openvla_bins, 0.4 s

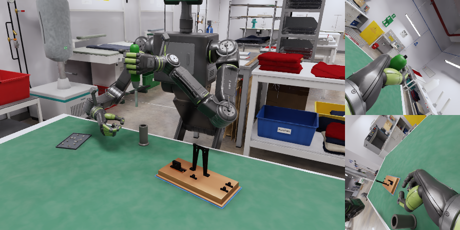R -202 45 1125, 97 19 -14, -23 57 -79, 3, tips 18 34 107, 18 60 108, 6 43 73, -10 40 66, -21 39 59. L -198 -209 977, -100 -7 -7, -5 -22 97, 0, tips 35 -62 104, 20 -35 70, 5 -35 71, -9 -30 67, -21 -29 65. Base. Camera 562, 1 -93 -36

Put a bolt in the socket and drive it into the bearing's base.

95 129 151 160 140 175 9 128 128 128 128 128 128 128 129 130 128 128 128 128 128 128 128 128 128 128 128 128 0 128 128 128 128 128 128 128 128 128 128 128 128 128 128 128 128 128 128
